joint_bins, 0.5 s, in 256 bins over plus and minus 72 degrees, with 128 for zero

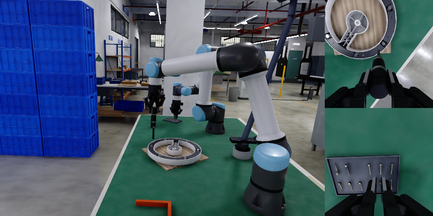R joints -59 0 139 139 90 -111, 360 -655 51, 1 0 -100, -79 61 -1, 8. L joints 33 21 79 100 91 -26, 522 -42 251, 1 0 -100, 86 51 1, 29. Camera 462 1150 542, 1 -97 -23, -100 -2 3

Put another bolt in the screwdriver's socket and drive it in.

126 130 130 132 128 126 27 128 129 129 130 128 128 0
